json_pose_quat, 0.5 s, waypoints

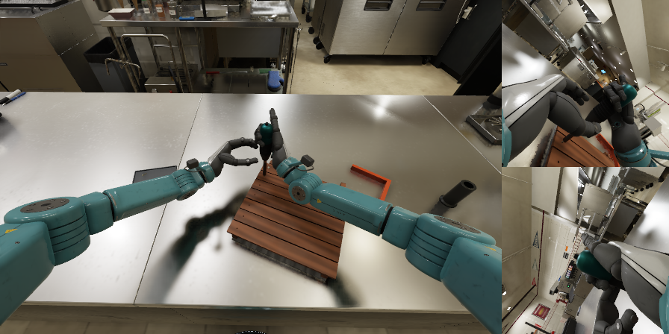R 617 7 229, 19 90 39, 98 -19 -4, 0, tips 65 97 78, 20 30 82, 5 25 67. L 605 -8 152, -2 -100 7, -100 2 0, 52, tips 15 -13 124, 21 -80 125, 4 -81 125. Base. Head 0 48. Camera 151 0 591, 67 0 -74, 0 -100 0
{"right": {"position": [0.617, 0.007, 0.229], "rotation": [0.538, -0.439, -0.338, -0.635], "gripper": 0.000, "thumb": [0.065, 0.097, 0.078], "index": [0.020, 0.030, 0.082], "middle": [0.005, 0.025, 0.067]}, "left": {"position": [0.605, -0.008, 0.152], "rotation": [0.522, 0.479, -0.488, 0.511], "gripper": 0.052, "thumb": [0.015, -0.013, 0.124], "index": [0.021, -0.080, 0.125], "middle": [0.004, -0.081, 0.125]}, "base": [0.000, 0.000, 0.000], "head": [-0.001, 0.839]}

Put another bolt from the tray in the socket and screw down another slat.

{"right": {"position": [0.617, 0.007, 0.230], "rotation": [0.537, -0.441, -0.339, -0.634], "thumb": [0.065, 0.096, 0.080], "index": [0.021, 0.030, 0.071], "middle": [0.005, 0.029, 0.060]}, "left": {"position": [0.605, -0.039, 0.154], "rotation": [0.521, 0.479, -0.488, 0.511], "gripper": 0.042, "thumb": [0.015, -0.019, 0.124], "index": [0.021, -0.075, 0.125], "middle": [0.004, -0.077, 0.125]}}
